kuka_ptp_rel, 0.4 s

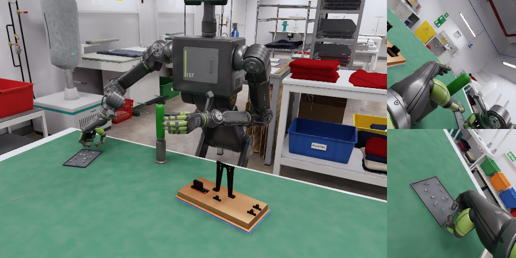R joints 17 52 -34 120 15 -98 89, 413 -341 26, 0 1 -100, 64 -77 0, 6, tips 18 32 106, 18 63 108, 6 43 74, -10 40 66, -21 39 60. L joints -32 3 -32 130 129 5 -58, 329 -28 185, 49 -87 6, -86 -49 -13, 96, tips 15 12 123, 21 -106 124, 4 -106 126, -13 -106 122, -28 -104 103. Torso joints 389. Base. Camera 1270 567 562, -83 -42 -36, -46 89 1

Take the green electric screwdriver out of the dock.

R: PTP_REL {A1 0.03, A2 -0.09, A3 -0.08, A4 0.02, A5 -0.11, A6 -0.09, A7 0.02}
R: GRIP(6.9)
L: PTP_REL {A1 8.56, A2 -6.44, A3 -6.00, A4 -7.50, A5 -7.04, A6 6.19, A7 3.68}
